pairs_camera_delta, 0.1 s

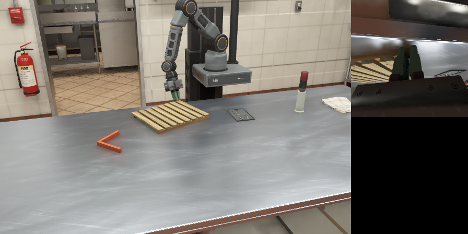R 7 -109 1787, 24 97 7, 82 -24 52, 6. Base. Camera 638, -2 -92 -40

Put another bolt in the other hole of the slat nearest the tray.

position x=+1 y=+1 z=+1 rotation rx=+0.0 ry=-0.5 rz=-0.2 grip=+15 | base forward=+0 left=+0 turn_left=+0.0
